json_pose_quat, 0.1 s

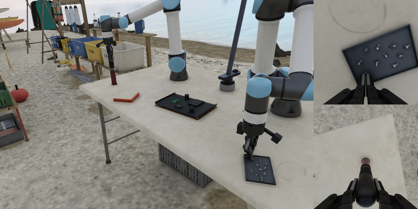R 499 -694 214, 0 0 -100, -26 -97 0, 36. L 559 521 29, 0 0 -100, 97 26 0, 1. Camera 1263 898 590, -54 -73 -41, -79 61 -6
{"right": {"position": [0.499, -0.694, 0.214], "rotation": [0.000, 0.991, -0.130, 0.001], "gripper": 0.036}, "left": {"position": [0.559, 0.521, 0.029], "rotation": [0.001, 0.610, 0.793, 0.000], "gripper": 0.001}}

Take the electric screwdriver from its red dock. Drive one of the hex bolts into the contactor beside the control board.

{"right": {"position": [0.499, -0.695, 0.214], "rotation": [0.001, 0.991, -0.131, 0.001], "gripper": 0.021}}
